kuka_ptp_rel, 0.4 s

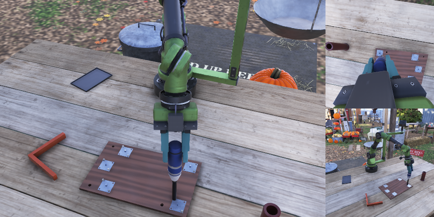R joints -10 25 13 87 -22 56 -12, 498 174 955, 33 13 -94, 35 -94 0, 34. Camera 966 331 1502, -72 -29 -64, -36 93 -1

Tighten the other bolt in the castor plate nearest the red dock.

PTP_REL {A1 0.00, A2 0.07, A3 -0.01, A4 0.18, A5 0.06, A6 -0.30, A7 0.11}
GRIP(0.4)
